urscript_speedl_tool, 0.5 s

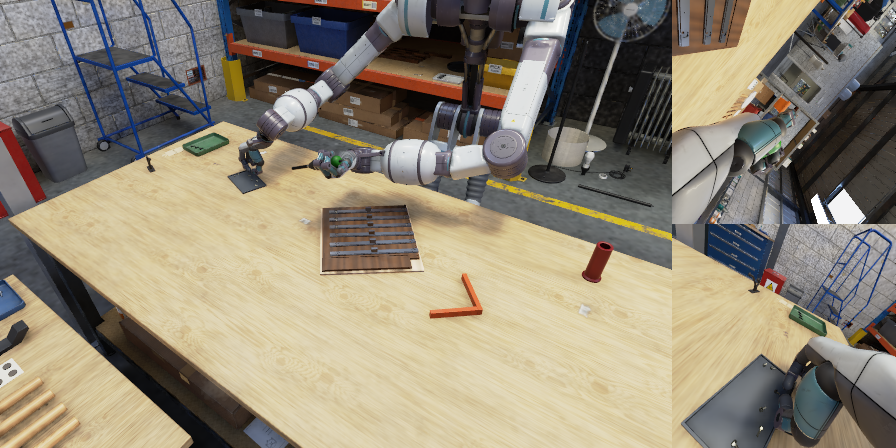R -345 830 1447, -5 100 -4, -71 -1 70, 0, tips 24 43 133, 27 74 135, 9 54 93. L -54 549 1109, -45 -86 -26, 38 -45 81, 0, tips 85 -117 98, 32 -62 104, 7 -57 96. Base. Camera 844, -2 60 80, 100 3 0

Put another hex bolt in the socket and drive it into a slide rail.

speedl(in_tool([0.011, 0.006, 0.014, 0.02, 0.01, -0.15]), a=5) # right
rq_move(254) # right
set_thumb([0.000, 0.000, 0.000]) # right
set_index([0.000, 0.000, 0.000]) # right
set_middle([0.000, 0.000, 0.000]) # right
speedl(in_tool([0.000, 0.000, 0.000, 0.00, 0.00, 0.00]), a=5) # left
rq_move(255) # left
set_thumb([0.000, 0.000, 0.000]) # left
set_index([0.000, 0.000, 0.000]) # left
set_middle([0.000, 0.000, 0.000]) # left
set_base([0.000, 0.000, 0.000])
